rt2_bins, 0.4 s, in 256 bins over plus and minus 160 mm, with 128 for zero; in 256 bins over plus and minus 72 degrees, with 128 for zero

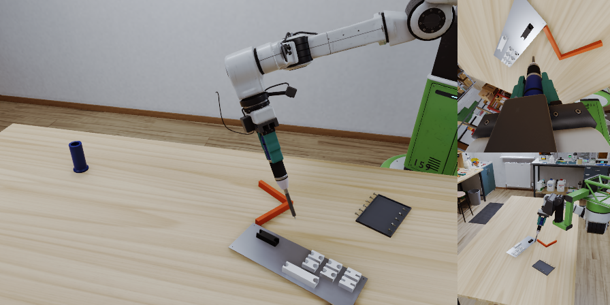R 858 -63 204, -6 44 -89, -45 -81 -37, 33. Base. Camera 1478 479 721, -56 -64 -53, -75 66 0

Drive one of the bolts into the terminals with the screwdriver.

0 164 144 137 99 122 145 215 128 128 128
